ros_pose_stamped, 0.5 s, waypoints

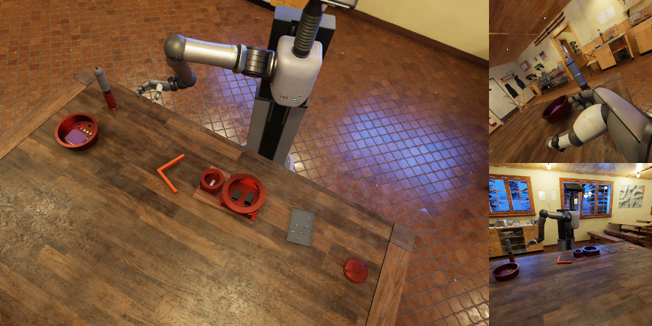R 129 -587 149, 92 -35 -16, -35 -94 0, 70, tips 13 -2 104, 18 80 105, 3 81 105, -10 81 102. Base. Camera 995 -139 1168, -52 1 -85, -14 98 10
pose: {position: {x: 0.1293, y: -0.5869, z: 0.1493}, orientation: {x: 0.749, y: -0.137, z: 0.638, w: 0.115}}
gripper: {position: 0.0702}
thumb: {thumb_x: 0.0126, thumb_y: -0.0022, thumb_z: 0.1044}
index: {index_x: 0.0175, index_y: 0.0804, index_z: 0.1054}
middle: {middle_x: 0.0032, middle_y: 0.0808, middle_z: 0.1052}
ring: {ring_x: -0.0103, ring_y: 0.0810, ring_z: 0.1021}
base: {forward: 0.0000, left: 0.0000, turn_left: 0.000}

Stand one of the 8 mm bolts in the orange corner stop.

pose: {position: {x: 0.1263, y: -0.5897, z: 0.1479}, orientation: {x: 0.748, y: -0.138, z: 0.639, w: 0.114}}
gripper: {position: 0.0700}
thumb: {thumb_x: 0.0126, thumb_y: -0.0021, thumb_z: 0.1044}
index: {index_x: 0.0175, index_y: 0.0806, index_z: 0.1054}
middle: {middle_x: 0.0032, middle_y: 0.0810, middle_z: 0.1052}
ring: {ring_x: -0.0102, ring_y: 0.0812, ring_z: 0.1021}
base: {forward: 0.0129, left: 0.0130, turn_left: 0.000}
